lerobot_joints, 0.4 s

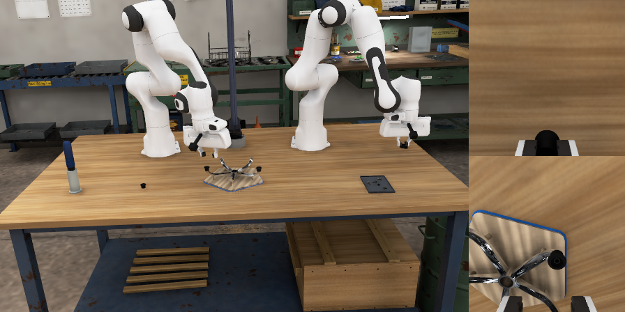R joints -12 9 44 150 -6 21 66, 424 -106 877, -1 8 -100, -49 -87 -7, 42. L joints -21 13 -32 151 23 20 -74, 289 715 839, 1 -1 -100, 0 -100 1, 16. Camera 2078 5 1493, -93 -1 -36, 1 100 -4
{"right_j1.pos": -12.1, "right_j2.pos": 9.2, "right_j3.pos": 44.2, "right_j4.pos": 149.9, "right_j5.pos": -5.9, "right_j6.pos": 21.0, "right_j7.pos": 66.4, "right_grip.pos": 52, "left_j1.pos": -21.4, "left_j2.pos": 13.5, "left_j3.pos": -31.6, "left_j4.pos": 150.5, "left_j5.pos": 23.3, "left_j6.pos": 19.9, "left_j7.pos": -74.3, "left_grip.pos": 20}

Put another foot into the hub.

{"right_j1.pos": -42.1, "right_j2.pos": 11.8, "right_j3.pos": 77.5, "right_j4.pos": 152.0, "right_j5.pos": 39.0, "right_j6.pos": 14.5, "right_j7.pos": 40.8, "right_grip.pos": 52, "left_j1.pos": -12.7, "left_j2.pos": -2.5, "left_j3.pos": -37.1, "left_j4.pos": 158.0, "left_j5.pos": 8.3, "left_j6.pos": 31.0, "left_j7.pos": -56.8, "left_grip.pos": 0}
